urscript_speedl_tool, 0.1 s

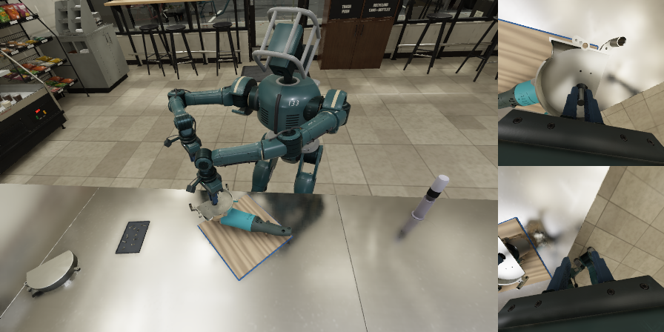R -281 685 808, 1 100 1, -55 0 83, 40. L -183 730 624, 0 100 -1, -63 1 78, 13. Base. Camera 1618, -4 67 74, 100 6 0

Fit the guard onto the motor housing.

speedl(in_tool([0.000, 0.000, 0.000, 0.00, 0.00, 0.00]), a=5) # right
rq_move(162) # right
speedl(in_tool([-0.003, 0.002, 0.010, 0.00, 0.00, 0.00]), a=5) # left
rq_move(253) # left
set_base([0.000, 0.000, 0.00])
